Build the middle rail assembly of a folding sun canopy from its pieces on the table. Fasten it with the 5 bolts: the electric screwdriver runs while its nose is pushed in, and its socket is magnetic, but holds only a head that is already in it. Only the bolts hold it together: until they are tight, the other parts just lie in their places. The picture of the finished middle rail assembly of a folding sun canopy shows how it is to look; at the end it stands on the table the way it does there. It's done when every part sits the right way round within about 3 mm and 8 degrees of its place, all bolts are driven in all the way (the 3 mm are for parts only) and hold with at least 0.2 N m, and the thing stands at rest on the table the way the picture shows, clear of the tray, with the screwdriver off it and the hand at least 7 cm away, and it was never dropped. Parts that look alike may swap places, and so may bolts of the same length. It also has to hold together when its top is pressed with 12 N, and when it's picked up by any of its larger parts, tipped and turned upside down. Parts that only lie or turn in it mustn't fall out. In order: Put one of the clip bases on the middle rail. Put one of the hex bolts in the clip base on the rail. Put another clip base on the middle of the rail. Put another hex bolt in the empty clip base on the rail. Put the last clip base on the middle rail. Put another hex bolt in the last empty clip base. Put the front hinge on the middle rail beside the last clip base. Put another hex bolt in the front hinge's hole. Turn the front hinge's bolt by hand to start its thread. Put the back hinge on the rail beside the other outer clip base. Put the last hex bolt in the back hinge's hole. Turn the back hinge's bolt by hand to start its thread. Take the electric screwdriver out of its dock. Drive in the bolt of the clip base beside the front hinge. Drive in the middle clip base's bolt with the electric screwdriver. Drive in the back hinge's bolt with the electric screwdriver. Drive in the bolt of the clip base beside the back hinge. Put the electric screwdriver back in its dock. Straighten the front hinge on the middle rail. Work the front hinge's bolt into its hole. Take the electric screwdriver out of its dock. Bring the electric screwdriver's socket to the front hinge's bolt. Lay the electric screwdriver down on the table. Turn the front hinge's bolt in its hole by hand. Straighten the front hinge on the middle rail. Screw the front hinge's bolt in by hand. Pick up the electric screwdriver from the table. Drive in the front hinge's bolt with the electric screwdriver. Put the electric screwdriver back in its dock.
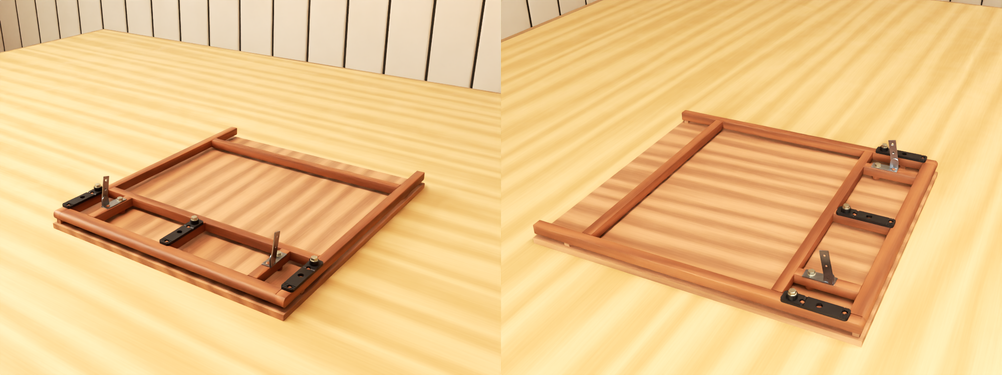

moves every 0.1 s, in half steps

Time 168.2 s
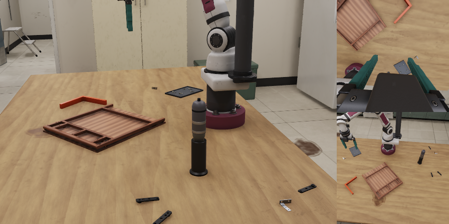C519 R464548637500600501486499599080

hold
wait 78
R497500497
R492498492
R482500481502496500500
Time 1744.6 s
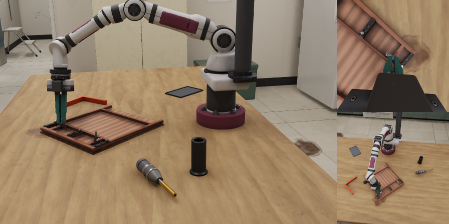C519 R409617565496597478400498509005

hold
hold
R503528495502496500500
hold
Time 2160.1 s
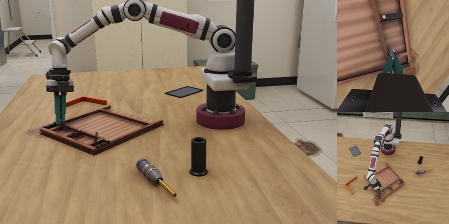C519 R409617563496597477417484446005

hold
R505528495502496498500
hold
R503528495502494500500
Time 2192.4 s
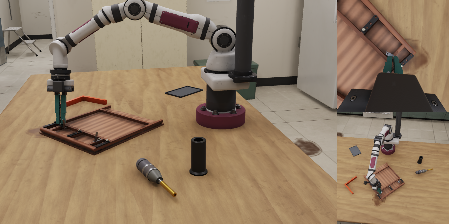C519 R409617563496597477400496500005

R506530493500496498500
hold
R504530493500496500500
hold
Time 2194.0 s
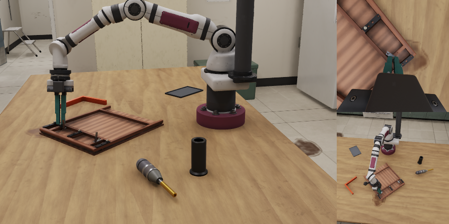C519 R409617563496597477400494494005

R506528491500496498500
R506528491500496498500
R506528491500496498500
R506528491500496498500
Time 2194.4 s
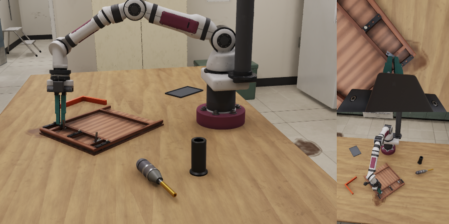C519 R409617563496597478400494492005

R506530491500496500500
R506530491500494500500
hold
R506528493500496498500
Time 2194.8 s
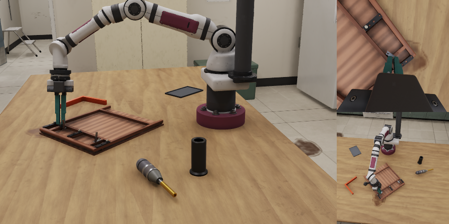C519 R409617563495597477401493490005

hold
R506528493500496498500
hold
R506528493500496498500
R506528493500496498500
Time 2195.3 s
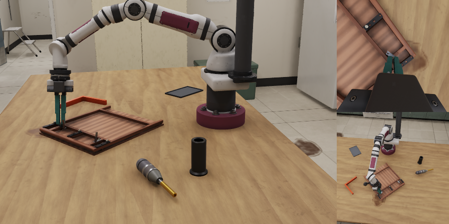C519 R409617563496597477401493489005

R506528493500496498500
R506528493502496498500
R506528493502494500500
hold
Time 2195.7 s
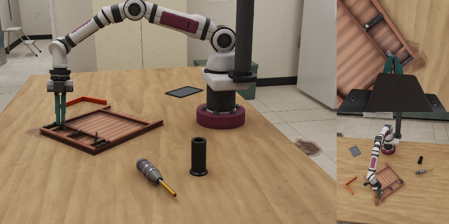C519 R409617563495597478401493487005

R506528493500496498500
R506528493500496498500
hold
R505530495500496498500
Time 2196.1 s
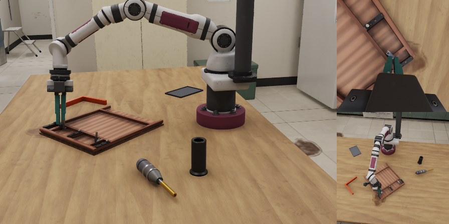C519 R409617563496597477401492486005

R505530495500496498500
hold
R506530493502496500500
R506530493502494500500
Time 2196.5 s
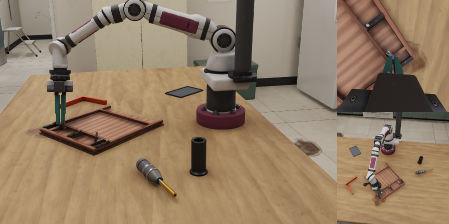C519 R409617563496597477401492485005

hold
R506530493500496498500
R506528493500496498500
hold
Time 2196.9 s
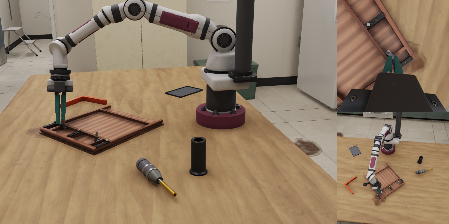C519 R409617563496597477402492483005

R506528493502496498500
hold
R506528493500494500500
hold
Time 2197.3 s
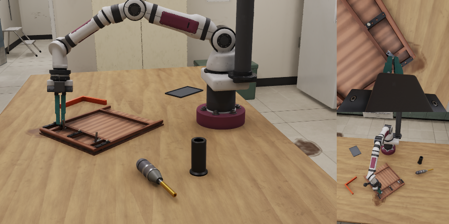C519 R409617563496597477402491481005

R506530493500496498500
R506530493500496498500
hold
R506530493502496498500
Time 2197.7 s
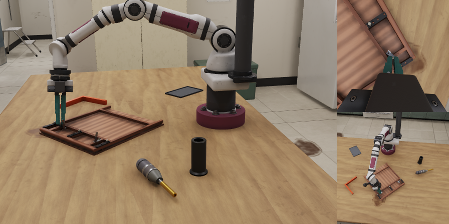C519 R409617563496597477403491480005

hold
R506530493500496498500
hold
R506530493500496498500
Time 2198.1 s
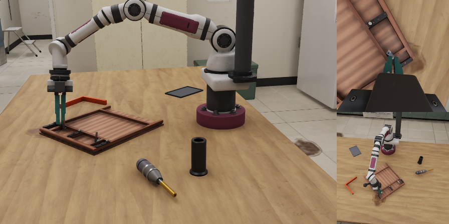C519 R409617563496597477403491478005

hold
R506530493502496500500
hold
R506530493500496498500
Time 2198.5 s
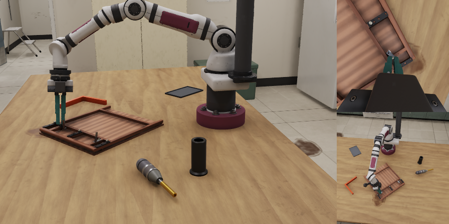C519 R409617563495597478403490477005

hold
R506530493500496498500
hold
hold
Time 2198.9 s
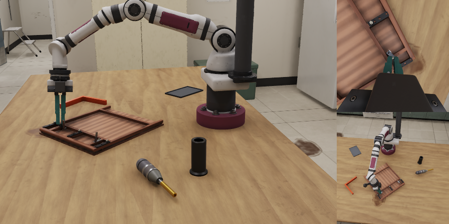C519 R409617563496597477404490475005

R505530495500496498500
hold
R506530493502496500500
hold
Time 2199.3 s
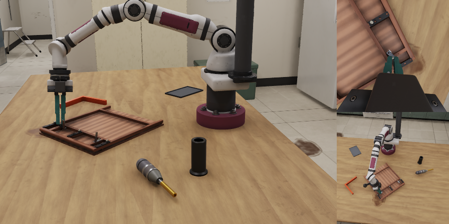C519 R409617563496597477404490474005

hold
hold
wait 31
R505526495
R505520497
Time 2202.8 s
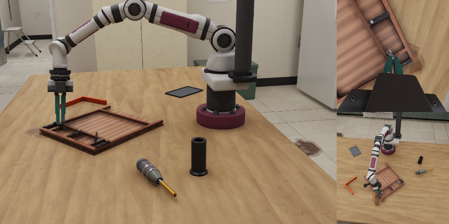C519 R409617563495597477404489473005

R507514497
R507508497
R506506499
hold
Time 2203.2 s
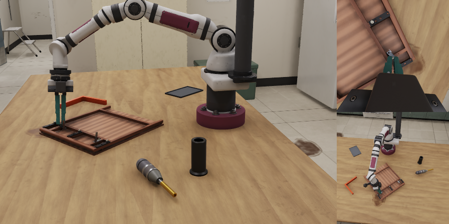C519 R409617563495597478404489473005

hold
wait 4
R504506499500500498515
R504506499500500498508
hold
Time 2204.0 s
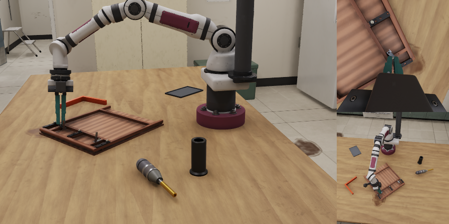C519 R409617563495597478404489473007

hold
R502502498500500498500
hold
hold
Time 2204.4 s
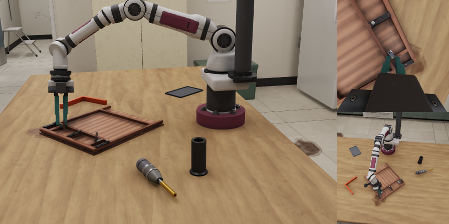C519 R410617563496597478404490473013

hold
hold
hold
hold
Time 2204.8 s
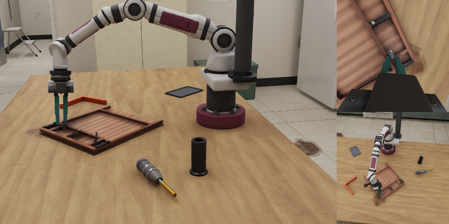C519 R410617563496597478404490473013

hold
hold
hold
hold
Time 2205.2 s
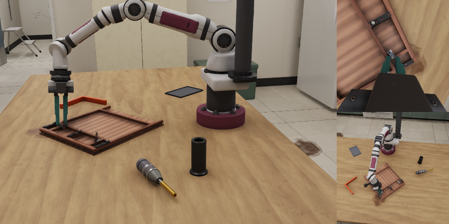C519 R410617563496597478404490473013

hold
R500498500
R500496502
R499492504
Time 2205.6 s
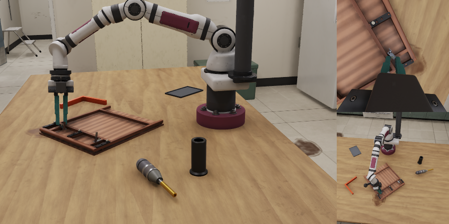C519 R410617563496597478404490473013

R499488504
R500488502
R500490502
R500492500
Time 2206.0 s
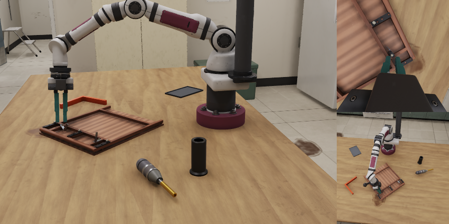C519 R410615563496597478404490473013

R500494500
hold
hold
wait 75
R502496500
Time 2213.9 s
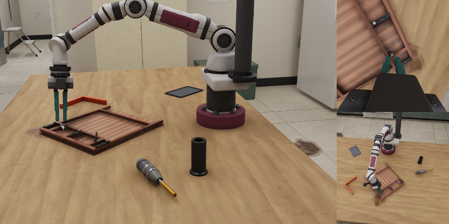C519 R410614563496597478404490473013

R502492502
R502488502
R501484504500500500540
R501480504500500500540
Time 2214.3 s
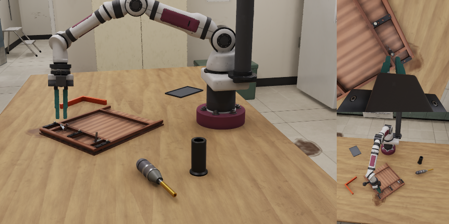C519 R410612564496597478404490473013

R501478504500500500540
R501480504500500500538
R502484502
hold
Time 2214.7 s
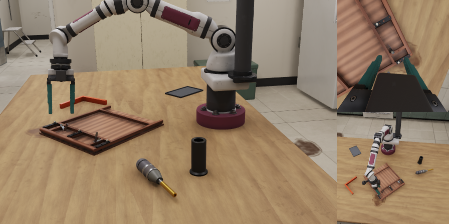C519 R410608565496597478404490473061

R500496500
hold
hold
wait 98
R502498500502498500500
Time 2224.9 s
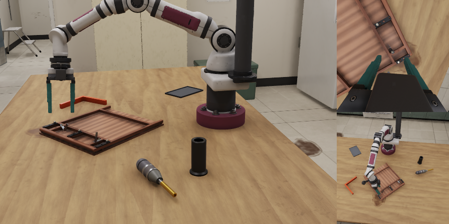C519 R410607565496597478404490473061

R502496498503494503500
R506496493510482509500
R509500488517472514460
R514502483526460520460
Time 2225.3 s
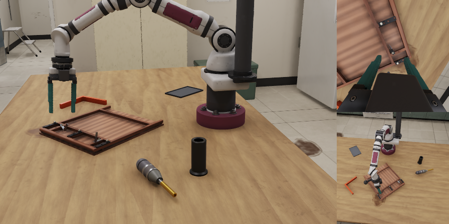C519 R412607563491599486410486458060

R517504479535450524460
R519506478542444524463
R519508478542444522500
R517510479537452517500
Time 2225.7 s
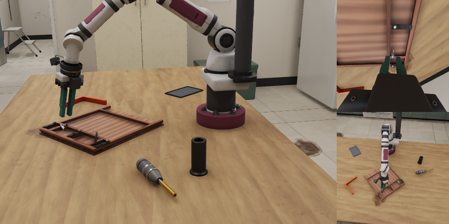C519 R415608558476597508436490424017

R512512482532460513500
R507512487523474507500
R504508493513486505500
R503506497506494501500
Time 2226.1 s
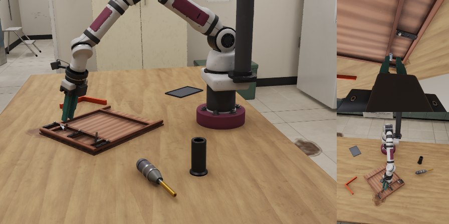C519 R417610556468593517450499413017

hold
hold
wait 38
R500500500500500500493
R500502502
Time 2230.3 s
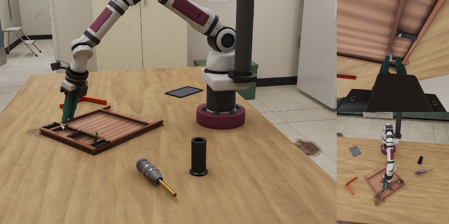C519 R417610556469594517450499413017

R500504502500498500500
R500506502
R500508502500498498500
R500510502
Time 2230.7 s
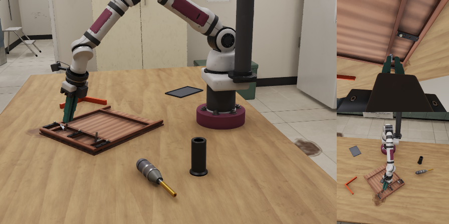C519 R417612556469594517451500413009

R500510502
R498506502500498500500
R498506502
R498506502
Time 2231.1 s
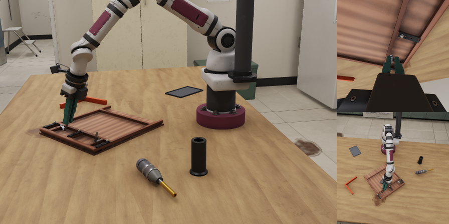C519 R416613557470594516452500412009

R498506502
R498506502
R498506502
R498506502
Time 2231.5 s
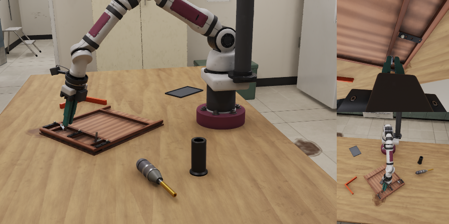C519 R416615557470594516452500412009

R498504502
R498506502
R496506499
R498506500
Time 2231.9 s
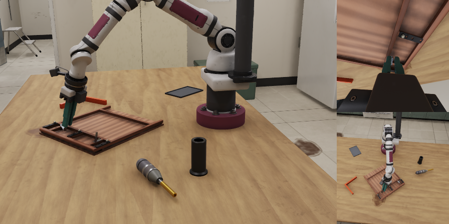C519 R415616557469594516452500412009

R500506502
hold
R500502500
hold
hold
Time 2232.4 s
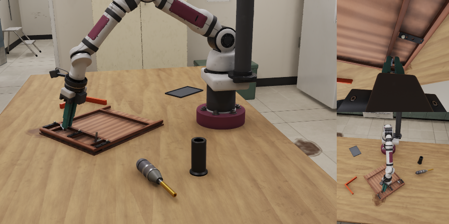C519 R415617557469594516452500412009

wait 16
R500502500500500500491
hold
R500500500
hold
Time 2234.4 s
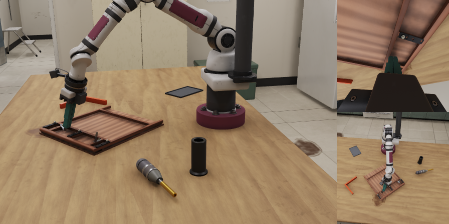C519 R415617557469594516452500412000

hold
hold
hold
hold
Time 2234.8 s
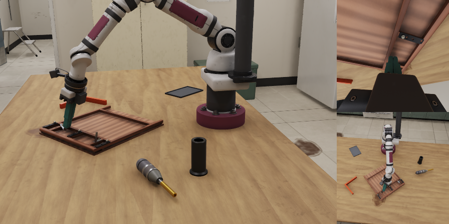C519 R415617557469594516452500412000

hold
hold
hold
hold
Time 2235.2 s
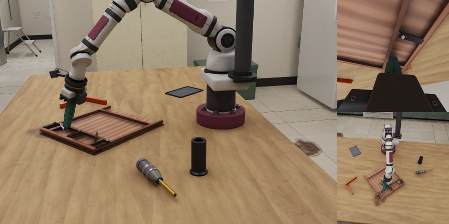C519 R415617557469594516452500412000

hold
hold
hold
hold
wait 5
